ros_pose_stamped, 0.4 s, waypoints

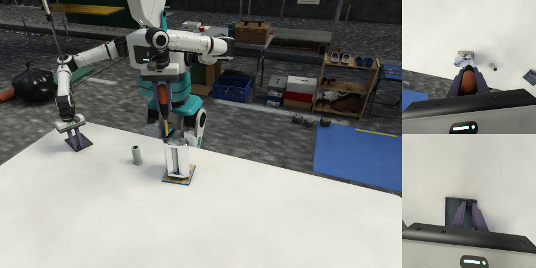R 502 -290 18, 2 -1 -100, 91 -42 2, 20. L 514 271 369, 1 0 -100, 38 -93 0, 30. Base. Camera 1300 758 887, -75 -32 -58, -38 92 -2
right_pose: {position: {x: 0.5024, y: -0.2896, z: 0.0182}, orientation: {x: 0.843, y: 0.538, z: 0.008, w: 0.009}}
right_gripper: {position: 0.0197}
left_pose: {position: {x: 0.5141, y: 0.2706, z: 0.3694}, orientation: {x: 0.981, y: 0.193, z: 0.006, w: 0.000}}
left_gripper: {position: 0.0295}
base: {forward: 0.0000, left: 0.0000, turn_left: 0.000}

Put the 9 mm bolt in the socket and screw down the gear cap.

right_pose: {position: {x: 0.4979, y: -0.2880, z: 0.0131}, orientation: {x: 0.842, y: 0.539, z: 0.000, w: -0.001}}
right_gripper: {position: 0.0128}
left_pose: {position: {x: 0.5139, y: 0.2702, z: 0.3706}, orientation: {x: 0.981, y: 0.193, z: 0.006, w: 0.000}}
left_gripper: {position: 0.0194}
